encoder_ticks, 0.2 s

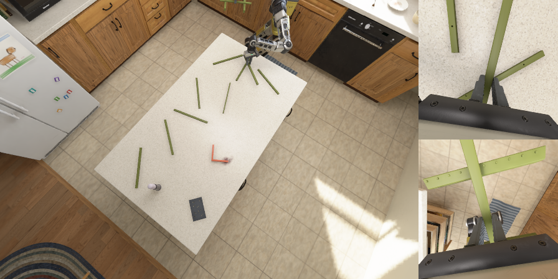R joints 111 32 -108 109 105 -78 73, 400 -102 153, 0 -1 -100, 0 -100 1, 17. L joints -46 63 53 112 63 -104 111, 238 552 73, -8 18 -98, 92 40 0, 17. Torso joints 334. Base. Camera 540 1716 1364, -1 -30 -95, -100 -9 4
3311,2414,815,3289,3241,1157,2874,17,1525,2759,2648,3326,2761,860,3308,17,334,0,0,2048

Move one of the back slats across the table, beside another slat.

3311,2414,816,3288,3243,1155,2872,0,1536,2806,2611,3306,2774,909,3200,0,334,0,0,2048
